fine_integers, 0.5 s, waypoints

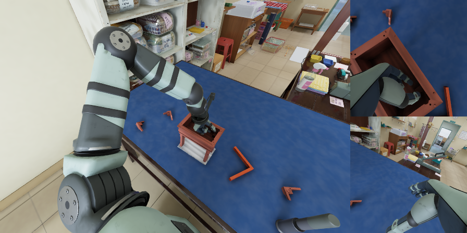R 522 -505 1083, 0 50 -87, 100 0 0, 81, tips 13 -10 103, 18 89 104, 3 89 105, -11 90 102. L 505 160 932, 37 -68 -63, 3 -67 74, 10, tips 12 -24 104, 13 -55 105, 5 -37 60, -8 -34 53. Base. Head 39 48. Camera 116 48 1442, 52 43 -74, 63 -77 0
52197,-50520,108325,-19284,-19236,-5148,8060,1254,-1027,10332,1775,8899,10427,331,8948,10526,-1055,8990,10218,50516,16044,93231,22752,2328,4180,981,1228,-2363,10402,1252,-5528,10500,517,-3680,5965,-833,-3418,5276,0,0,0,6867,8373

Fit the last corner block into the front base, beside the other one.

52183,-50453,108352,-19328,-19317,-5101,8060,1252,-1025,10332,1776,8897,10428,329,8946,10526,-1056,8988,10219,49942,17207,94465,22752,2324,4173,932,1238,-2329,10400,1290,-5561,10496,517,-3680,6262,-833,-3368,5528,-3,-31,-4,6859,8373
